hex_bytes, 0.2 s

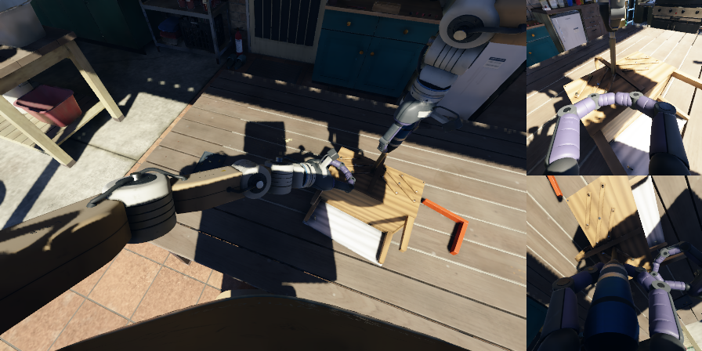R 324 416 383, 0 100 -1, -87 0 -50, 22, tips 0 -20 145, 0 18 146. L 237 494 353, 87 38 32, 34 0 -94, 0, tips 0 7 129, 0 -4 130. Base. Head 0 55. Camera 683, 0 82 57, 100 0 0

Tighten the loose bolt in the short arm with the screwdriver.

80080080F800800800F0B800800800800800800800800800800800800FEF800800800800800800800800800800800
